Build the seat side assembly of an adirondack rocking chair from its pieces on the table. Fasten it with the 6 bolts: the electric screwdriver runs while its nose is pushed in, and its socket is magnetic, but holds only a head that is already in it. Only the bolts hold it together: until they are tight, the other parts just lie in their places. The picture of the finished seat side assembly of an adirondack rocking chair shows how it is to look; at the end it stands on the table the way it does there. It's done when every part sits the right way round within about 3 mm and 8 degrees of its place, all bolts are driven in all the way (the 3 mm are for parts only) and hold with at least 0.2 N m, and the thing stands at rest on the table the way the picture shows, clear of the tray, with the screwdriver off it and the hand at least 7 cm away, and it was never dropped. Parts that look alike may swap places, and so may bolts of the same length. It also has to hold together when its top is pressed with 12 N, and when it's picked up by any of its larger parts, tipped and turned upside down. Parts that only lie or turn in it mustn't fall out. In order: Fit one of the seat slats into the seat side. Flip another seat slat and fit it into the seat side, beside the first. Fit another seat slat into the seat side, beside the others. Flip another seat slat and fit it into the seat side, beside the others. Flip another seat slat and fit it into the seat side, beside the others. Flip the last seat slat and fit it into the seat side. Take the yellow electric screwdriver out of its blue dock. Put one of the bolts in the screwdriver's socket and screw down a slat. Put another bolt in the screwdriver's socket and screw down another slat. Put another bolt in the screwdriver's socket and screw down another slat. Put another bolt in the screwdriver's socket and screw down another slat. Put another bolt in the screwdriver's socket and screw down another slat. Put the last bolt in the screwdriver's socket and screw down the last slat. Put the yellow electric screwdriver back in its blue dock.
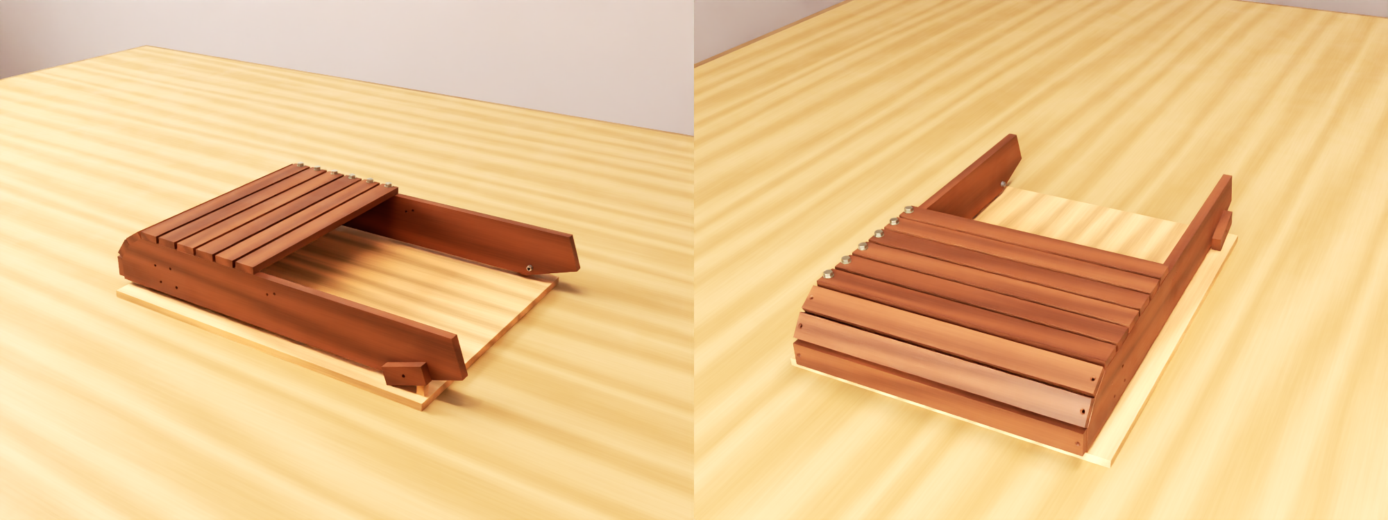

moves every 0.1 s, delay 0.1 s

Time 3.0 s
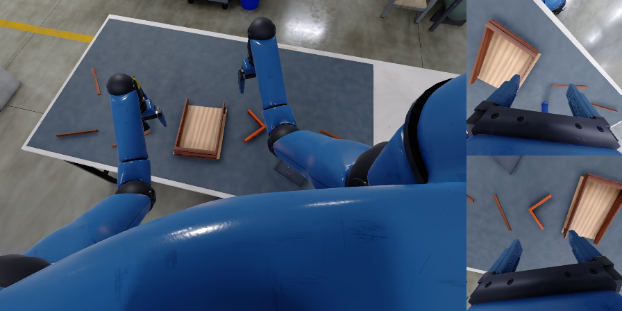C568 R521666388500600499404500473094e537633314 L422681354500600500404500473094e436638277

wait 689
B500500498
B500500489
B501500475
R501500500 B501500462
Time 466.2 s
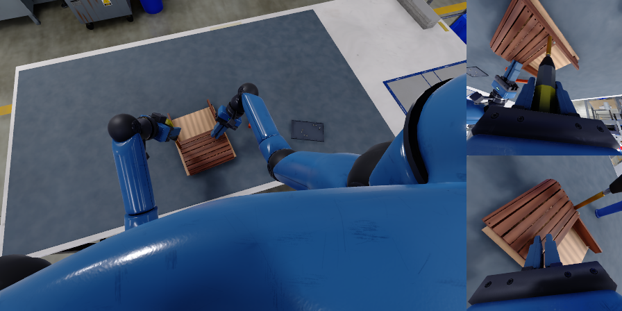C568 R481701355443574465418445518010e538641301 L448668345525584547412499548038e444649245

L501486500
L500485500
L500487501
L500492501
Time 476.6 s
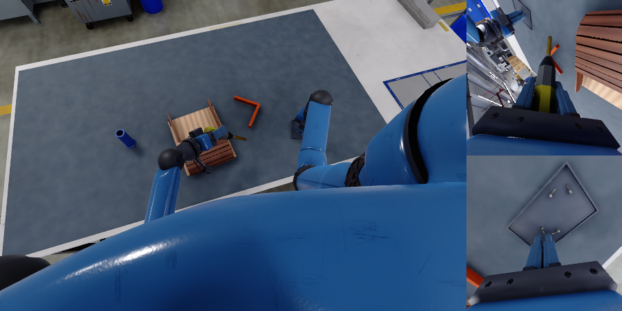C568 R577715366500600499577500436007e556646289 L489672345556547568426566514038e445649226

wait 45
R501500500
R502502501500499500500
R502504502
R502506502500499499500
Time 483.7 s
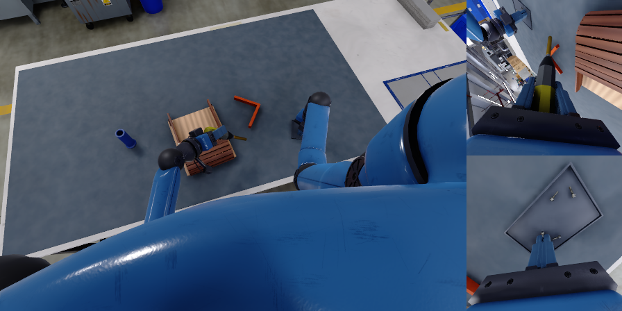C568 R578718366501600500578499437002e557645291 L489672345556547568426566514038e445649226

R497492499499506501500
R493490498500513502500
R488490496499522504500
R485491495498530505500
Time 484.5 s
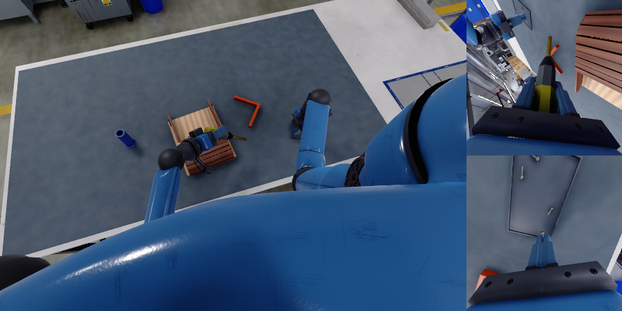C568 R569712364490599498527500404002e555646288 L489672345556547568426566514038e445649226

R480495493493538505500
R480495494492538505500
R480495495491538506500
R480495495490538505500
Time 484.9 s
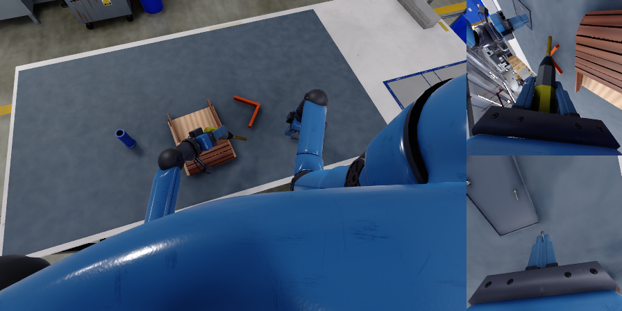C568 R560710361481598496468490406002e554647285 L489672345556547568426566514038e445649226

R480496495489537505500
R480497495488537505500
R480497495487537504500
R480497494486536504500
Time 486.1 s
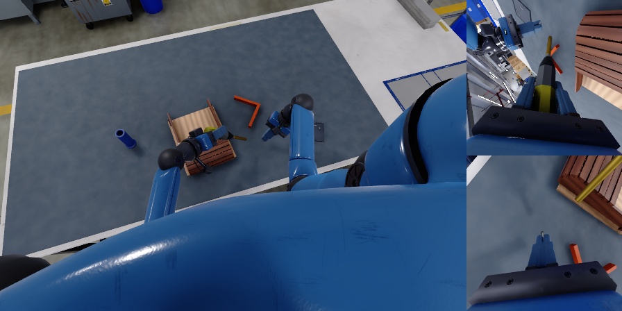C568 R533707354454588487423467554002e551648282 L489672345556547568426566514038e445649226

R482500494479531501500
R483499494481527500500
R484498495485521500500
R487497496489515500500
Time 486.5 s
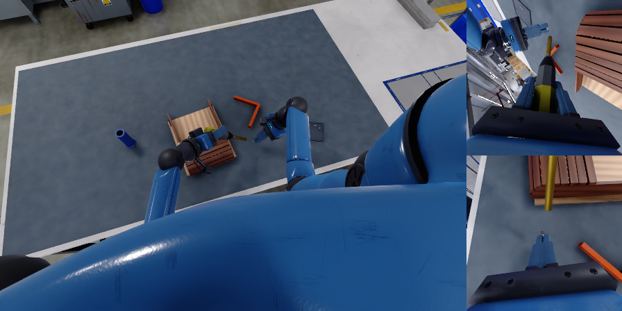C568 R525707351447583484458490590002e551648282 L489672345556547568426566514038e445649226

R492496498494508500500
R496497499498503500500
R498498499
hold
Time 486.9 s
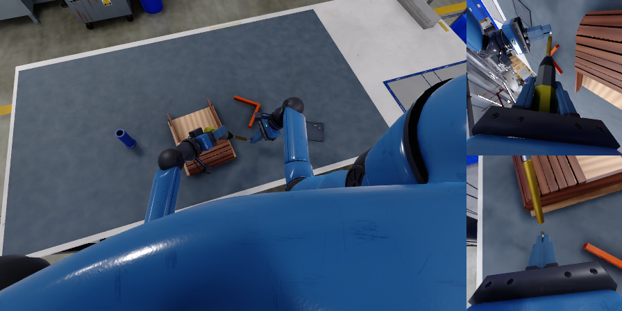C568 R521706350445582483471500596002e550648281 L489672345556547568426566514038e445649226

hold
hold
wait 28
L500500500
L502502499
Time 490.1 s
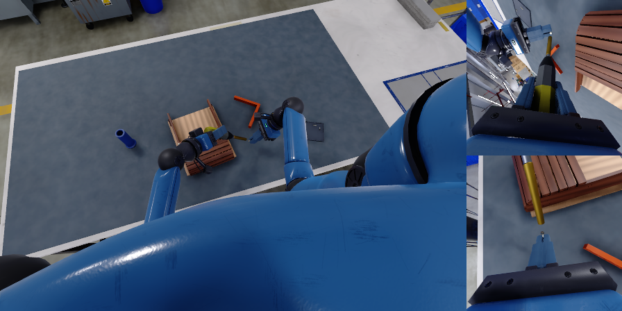C568 R521706350445582483471500596002e550648281 L489672345556547568426566514038e445649226

L505504499
L506506499
L505505500
R500499500 L504503501
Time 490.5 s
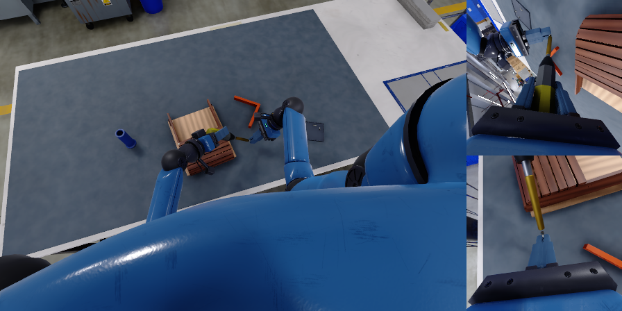C568 R521706350445582483471500596002e550648281 L491674345556547568426566514038e445649227

L503502501
L502501501
L501501502
R500499499 L500501501
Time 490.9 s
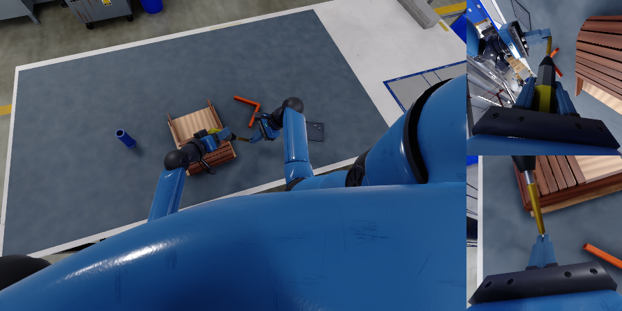C568 R521706350445582484472500596002e550648281 L493676346556547568427566514038e445649227

L499500499
L499500497
L500500497
L502499499
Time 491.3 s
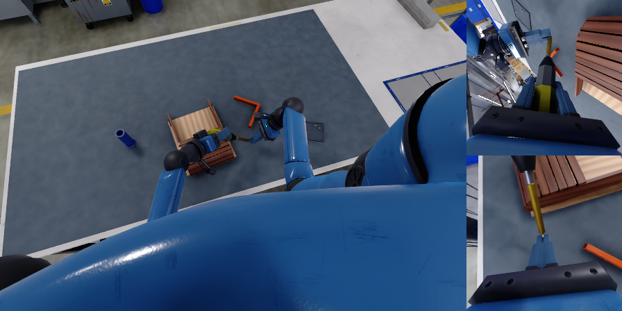C568 R521706350445582483471500596002e550648281 L492676345556547568427567514038e445649227

hold
L501499501
L500499501
hold
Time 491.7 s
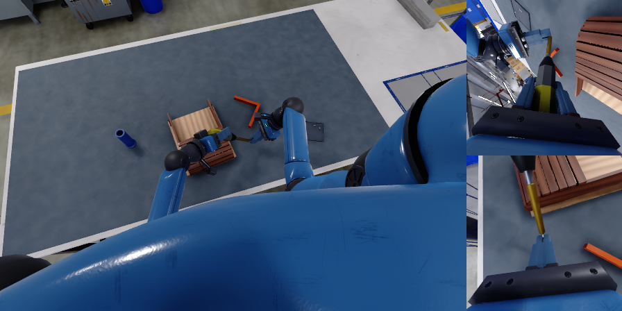C568 R521706350445582483471500596002e550648281 L493676346556547568426566514038e445649227

L499499501
L499499500
L499500499
L500500499
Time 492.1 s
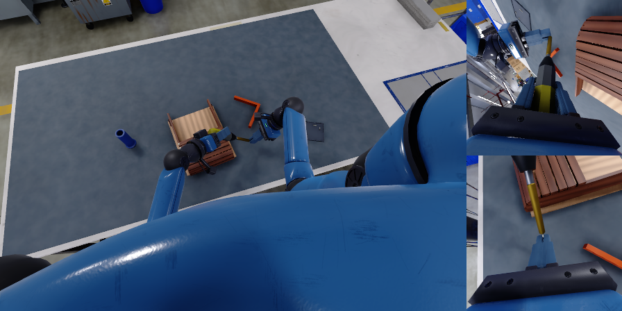C568 R521706350445582483472500596002e550648281 L492676346556547568427567514038e445649227

L501499499
hold
hold
hold
R500499500
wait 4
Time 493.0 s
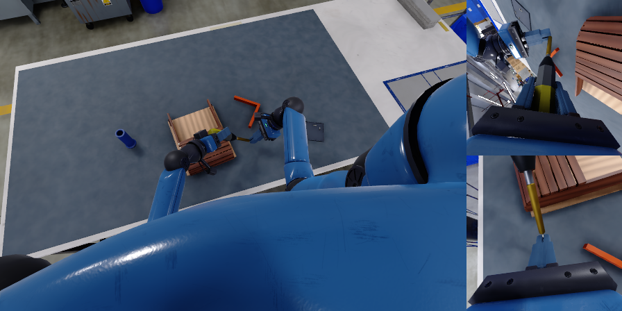C568 R521706350445582483471500596002e550648281 L493676346556547568427566514038e445649227

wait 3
L500500500
L502501500
L503502501
L503503501
L503503500
L503502500
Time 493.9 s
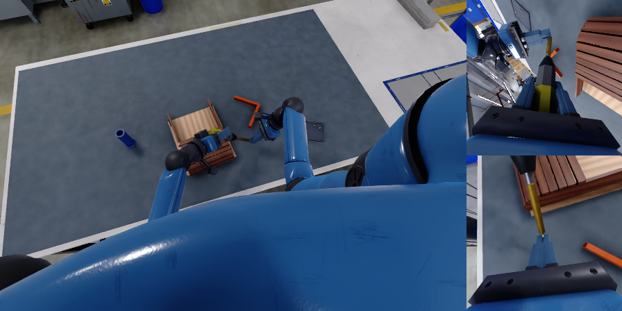C568 R521706350445582484472500596002e550648281 L493676346556547568427566514038e445649227

L502500500
L500499500
L499498499
hold
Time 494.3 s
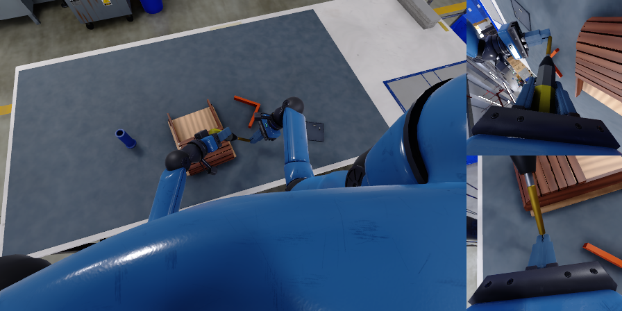C568 R521706350445582484472500596002e550648281 L493676346556547568427566514038e445649227

hold
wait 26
R499500499500500501515
R499500499500500501509
hold
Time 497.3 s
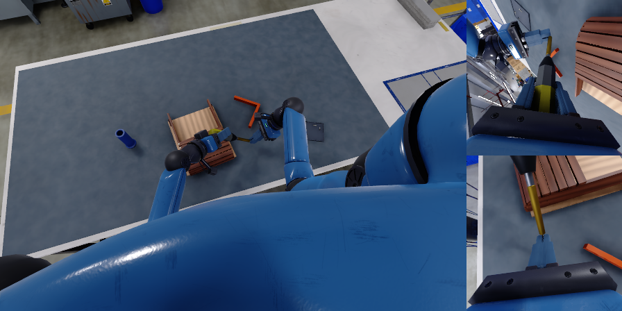C568 R521706350445582483471500596002e550648281 L493676346556547568426566514038e445649227

R500499500
hold
hold
hold
R501500500 L499498500
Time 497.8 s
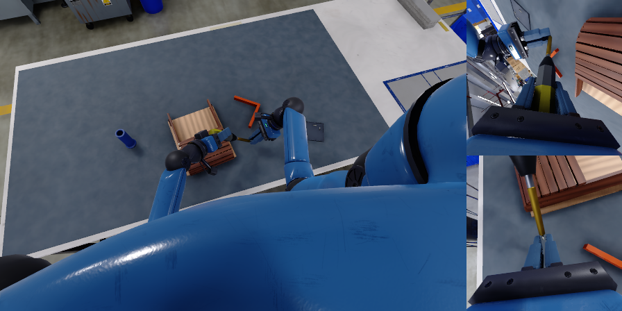C568 R521706350444581483471500596011e550648281 L493676346556547568426566514038e445649227

R503500501 L498496499
R505501501 L495493498
R506501502500499500500 L492491497
R501499502502495501500 L487488496501501502500
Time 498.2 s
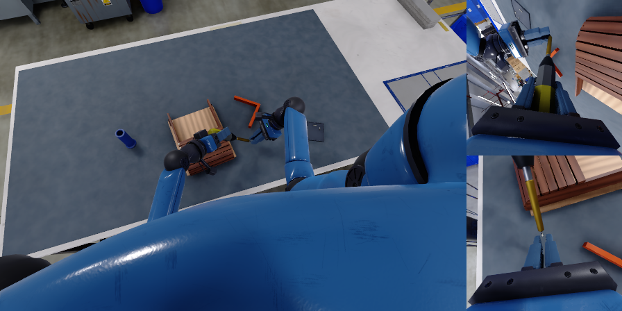C568 R522706351444581483471500596011e550648281 L492675345556547568426566514038e445649227

R492497502506489503500 L482484496501503506500
R478493500510482505500 L475481497502507512500
R466489500512475507500 L468479497502509518500
R457487499514471509500 L463479497502511522500
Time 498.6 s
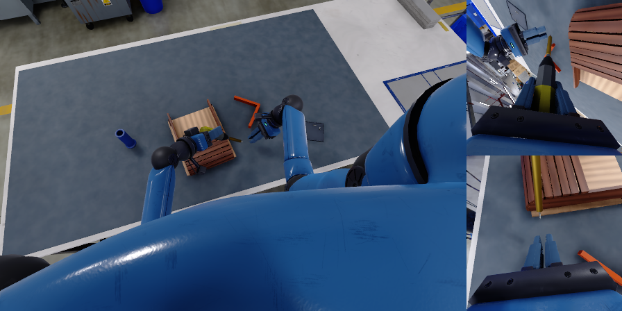C568 R518705352443580481456490589011e550647283 L484669344554552566421558520038e445649226

R453486499516469510500 L459481497501513525500
R452487498516468511500 L457485497500512525500
R452487498515469512500 L457489496498511525500
R458491498513474511500 L460494496497510523500
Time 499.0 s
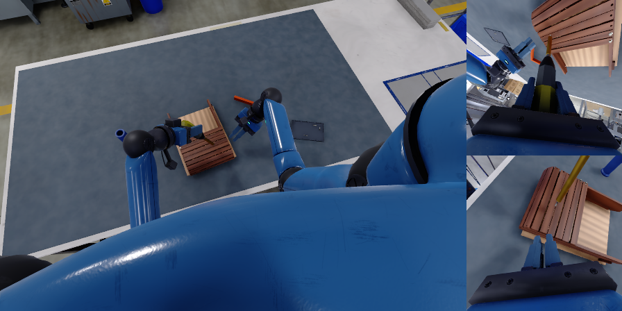C568 R498699351443577472424464555011e545646289 L466661342543570557410527535038e446649234

R467496498511479509500 L464497497496509519500
R479502498507485506500 L474502497496507514500
R489506499504492504500 L484505498497504509500
R496506499 L492505499
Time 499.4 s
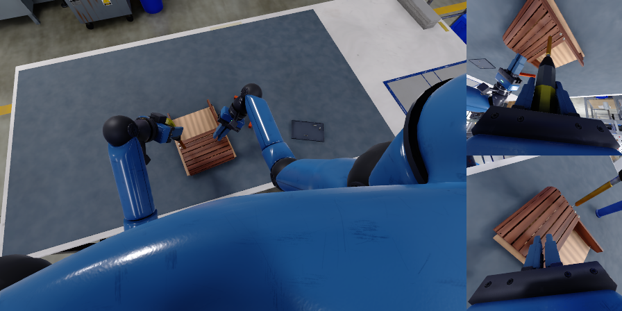C568 R483698350444575465418447520011e540644295 L451660340528583548412503547038e445649242

R500504499 L498502500
R501502500500500500500 L500501499500500501500
hold
R500499500
